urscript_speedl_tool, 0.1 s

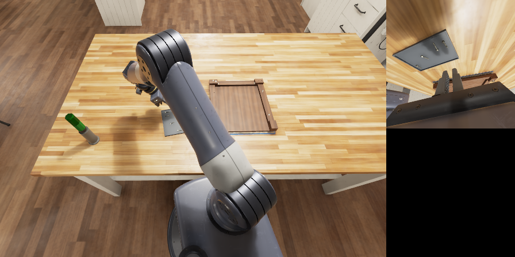R -91 651 523, 57 82 -1, -7 6 100, 11. Base. Camera 1480, 0 86 51, 100 0 0

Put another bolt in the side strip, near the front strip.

speedl(in_tool([0.189, -0.002, -0.076, -0.43, -0.63, -0.27]), a=5)
rq_move(230)
set_base([0.000, 0.000, 0.00])
